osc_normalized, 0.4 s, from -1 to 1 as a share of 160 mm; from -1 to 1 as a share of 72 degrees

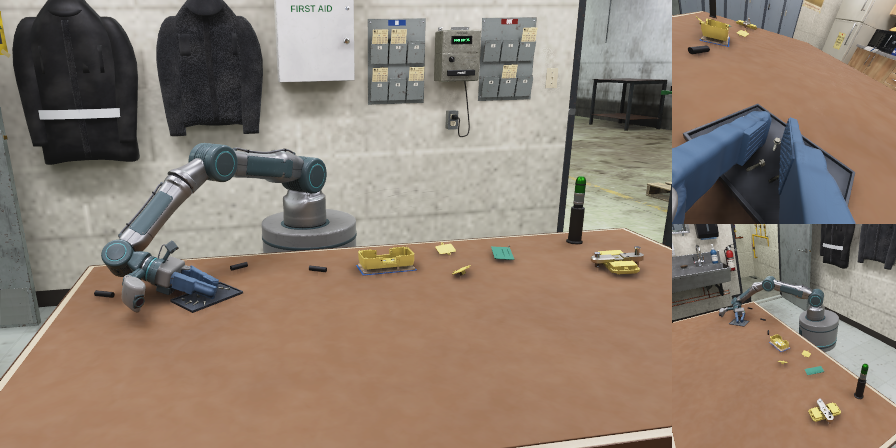R 688 42 21, -16 94 -29, 99 17 0, 16. Base. Camera 1730 785 550, -89 -35 -28, -36 93 -2

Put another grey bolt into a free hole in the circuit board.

[-0.001, 0.008, 0.034, 0.000, 0.000, 0.000, 0.64, 0.000, 0.000, 0.000]
